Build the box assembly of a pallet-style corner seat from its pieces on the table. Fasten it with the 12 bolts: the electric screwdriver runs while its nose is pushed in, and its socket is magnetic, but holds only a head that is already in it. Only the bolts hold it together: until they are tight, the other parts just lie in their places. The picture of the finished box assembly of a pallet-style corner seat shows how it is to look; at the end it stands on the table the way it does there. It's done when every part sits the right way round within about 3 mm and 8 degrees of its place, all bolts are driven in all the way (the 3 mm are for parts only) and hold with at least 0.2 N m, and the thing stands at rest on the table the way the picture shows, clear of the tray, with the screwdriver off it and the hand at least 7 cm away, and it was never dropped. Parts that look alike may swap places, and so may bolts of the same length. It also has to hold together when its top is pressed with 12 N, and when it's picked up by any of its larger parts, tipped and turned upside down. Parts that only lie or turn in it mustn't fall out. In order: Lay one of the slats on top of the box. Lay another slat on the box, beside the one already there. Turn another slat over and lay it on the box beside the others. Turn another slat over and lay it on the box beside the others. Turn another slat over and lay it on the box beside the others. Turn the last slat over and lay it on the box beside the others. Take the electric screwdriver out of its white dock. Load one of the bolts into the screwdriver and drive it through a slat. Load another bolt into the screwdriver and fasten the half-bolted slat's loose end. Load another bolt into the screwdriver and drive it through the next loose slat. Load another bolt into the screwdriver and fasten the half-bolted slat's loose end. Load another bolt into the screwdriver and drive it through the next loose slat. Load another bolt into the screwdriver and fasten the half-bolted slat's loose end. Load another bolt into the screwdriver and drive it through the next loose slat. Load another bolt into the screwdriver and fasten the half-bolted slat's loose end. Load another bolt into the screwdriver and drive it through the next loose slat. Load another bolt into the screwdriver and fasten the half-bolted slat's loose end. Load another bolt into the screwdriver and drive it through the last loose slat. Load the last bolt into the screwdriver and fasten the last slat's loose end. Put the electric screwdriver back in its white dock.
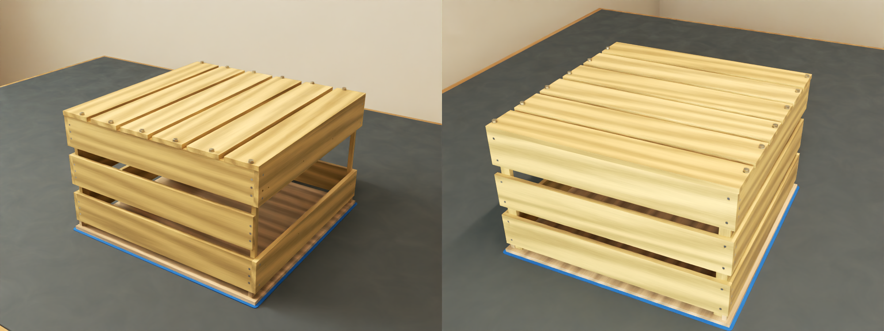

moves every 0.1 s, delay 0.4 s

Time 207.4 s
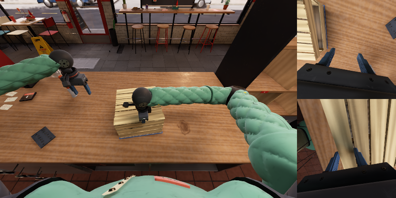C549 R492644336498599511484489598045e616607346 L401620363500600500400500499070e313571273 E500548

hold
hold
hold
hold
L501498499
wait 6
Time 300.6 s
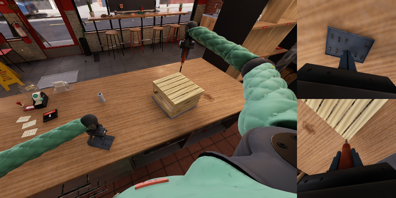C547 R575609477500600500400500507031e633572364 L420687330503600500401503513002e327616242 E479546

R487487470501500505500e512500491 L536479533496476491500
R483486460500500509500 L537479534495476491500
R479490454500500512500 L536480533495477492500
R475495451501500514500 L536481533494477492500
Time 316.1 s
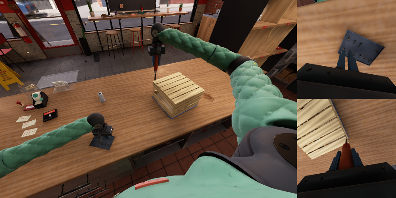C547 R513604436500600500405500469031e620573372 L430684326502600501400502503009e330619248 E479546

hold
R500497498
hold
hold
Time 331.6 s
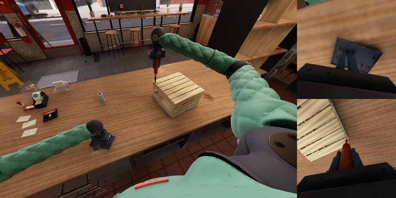C547 R513610436500600500405500469031e620579371 L426692322500600500400500509009e329620244 E479546

L500500498500501499491
hold
L500500498500500500500
L500500499
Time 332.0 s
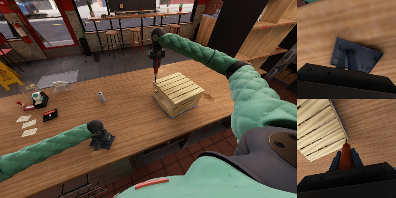C547 R513610436500600500405500469031e620579371 L426693323500600500400500509009e329619244 E479546

hold
hold
R499501498
hold
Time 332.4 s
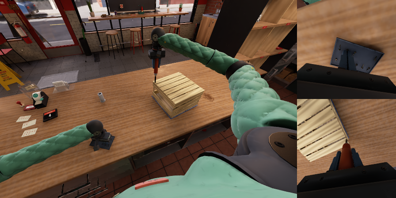C547 R513610436500600500405500469031e620579371 L426693323500600500400500510002e329619244 E479546

hold
R500501499
hold
hold
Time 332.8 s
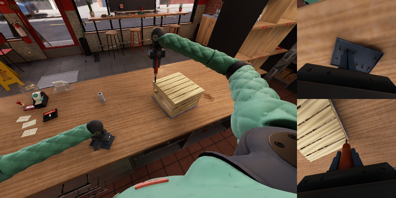C547 R513610436500600500405500469031e620579371 L426693323500600500400500510002e329619244 E479546

hold
hold
hold
hold
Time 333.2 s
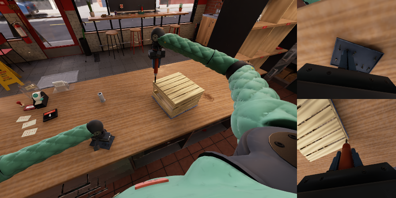C547 R513610436500600500405500469031e620579371 L426693323500600500400500510002e329619244 E479546

hold
hold
R500501499
hold
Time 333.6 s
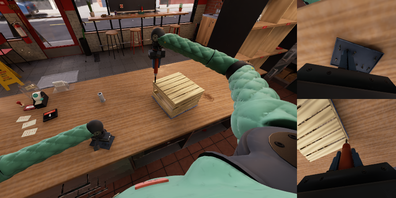C547 R513610436500600500405500469031e620579371 L426693323500600500400500510002e329619244 E479546

hold
R499501498
hold
hold
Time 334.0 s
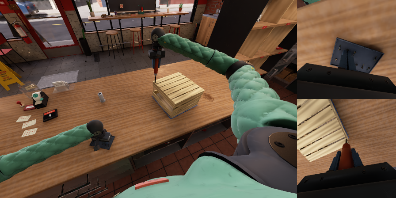C547 R513610436500600500405500469031e620579371 L426693323500600500400500510002e329619244 E479546

R500501499
hold
hold
hold
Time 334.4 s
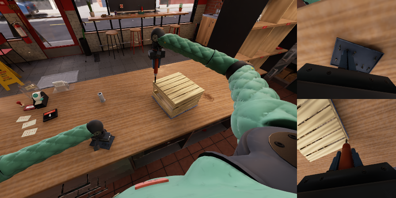C547 R513610436500600500405500469031e620579371 L426693323500600500400500510002e329619244 E479546

hold
hold
R499502499
hold
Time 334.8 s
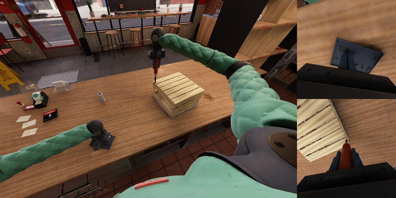C547 R513611436500600500405500469031e620579371 L426693323500600500400500510002e329619244 E479546

hold
hold
hold
hold
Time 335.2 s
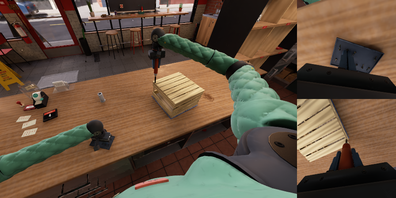C547 R513611436500600500405500469031e620579371 L426693323500600500400500510002e329619244 E479546

R500501498
hold
hold
hold
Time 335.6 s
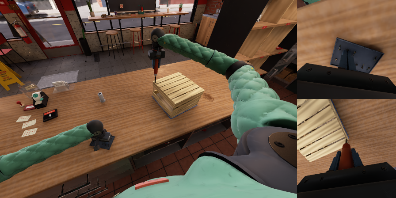C547 R513611436500600500405500469031e620579371 L426693323500600500400500510002e329619244 E479546

hold
hold
hold
hold
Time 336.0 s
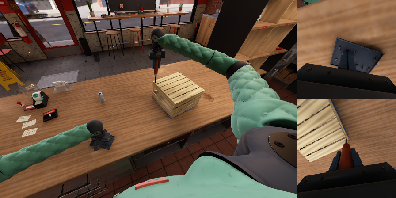C547 R513611436500600500405500469031e620579371 L426693323500600500400500510002e329619244 E479546

R500501499
hold
hold
hold
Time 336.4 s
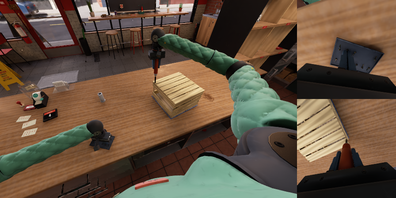C547 R513611436500600500405500469031e620579371 L426693323500600500400500510002e329619244 E479546

hold
hold
hold
hold
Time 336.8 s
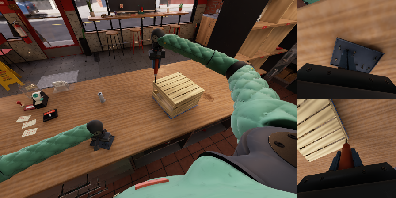C547 R513611436500600500405500468031e620579371 L426693323500600500400500510002e329619244 E479546

hold
R500499498
R500498498
R500497499
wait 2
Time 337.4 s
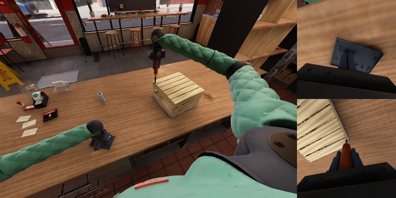C547 R513611436500600500405500469031e620579371 L426693323500600500400500510002e329619244 E479546

hold
hold
hold
hold
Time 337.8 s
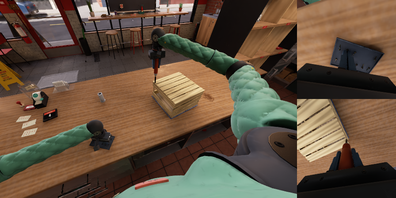C547 R513611436500600500405500469031e620579371 L426693322500600500400500510002e329619244 E479546

hold
hold
hold
hold
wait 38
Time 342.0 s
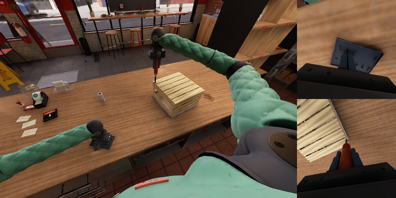C547 R513611436500600500405500469031e620579371 L426693322500600500400500510002e329619244 E479546

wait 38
R499498498
R499497498 L501496500
R499495499 L503491503
R500492499 L509484510500497499500
R500489499 L515478517500493497500
R500488498 L522474524499488495500
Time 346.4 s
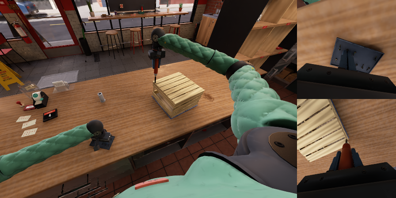C547 R513611436500600500405500469031e620579371 L426693322500600500400500510002e329619244 E479546

R499489498 L527473530499483493500
R500489496 L531473535498479492500e521510534
R502490494 L532474537497477491500
R506490489500502503500 L533477538496476491500
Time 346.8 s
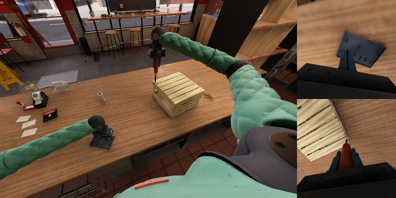C547 R513609436500600500405500469031e620578371 L430687327502600500400502505002e331619248 E479546

R509490483500503506500 L534479537496476491500
R513492477500504510500 L535478538495476491500
R514494473500506514500 L534478538494477491500
R515497471500508518500 L535479538493477491500e532510533
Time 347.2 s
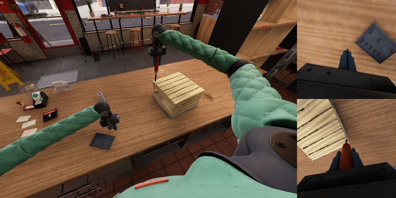C547 R514605434500600500405500470031e621577371 L444675344515599499405514471002e339623261 E479546

R514500470499509521500 L535480538493477491500
R514503470498510523500 L535480538492477491500
R513505470497510523500 L534480537491477491500
R513506470496510523500 L535480537490477492500
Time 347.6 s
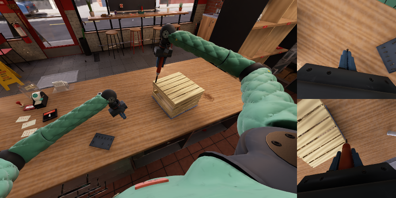C547 R520603425483598501404483477031e633577363 L459666361529596497424521438002e351630274 E479546

R512506473496508521500 L535480536490479492500
R510507476497507518500 L535480535489479492500
R508508479498506514500 L533481534489480492500e539501528
R505507483498504510500 L529484529491484493500
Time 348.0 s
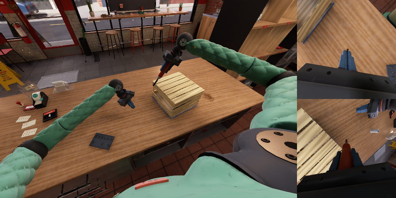C547 R525605413452588502413452492031e654577344 L474658378542591497453519414002e365634287 E479546

R503506487498502506500 L526484525492487494500
R500504491499500503500 L521487518495491496500
R499503495500500501500 L515491512498495498500
L510494507499498499500
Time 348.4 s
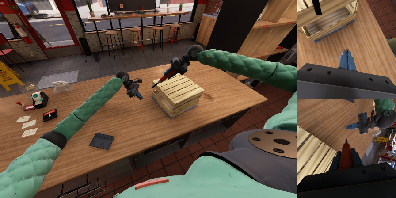C547 R529609403433574504426432503031e667570327 L488650394553585496482507402002e380635298 E479546

L507495503
hold
L500498499
hold
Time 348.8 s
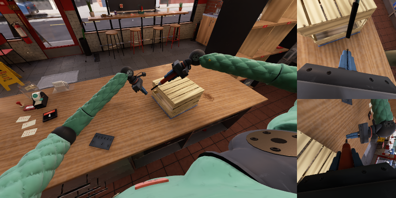C547 R529612401430571504429430504031e670568323 L496646401558582496493500400002e389635305 E479546

hold
R500498498
hold
hold
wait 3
